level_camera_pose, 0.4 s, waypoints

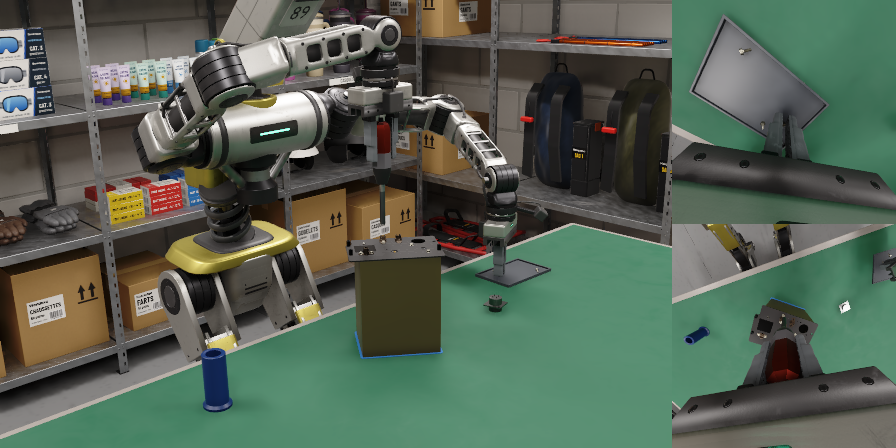R 70 309 1413, 0 100 0, 81 0 59, 33. L 341 640 1675, 0 100 0, -44 0 -90, 6. Base. Camera 1420, -1 30 95, 100 4 0
R518577603500600500581500559033 L585660669500600500456500410006 B500500500

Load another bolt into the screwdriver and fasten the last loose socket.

R518577603500600500581500559023 L585661669500600500456500410000
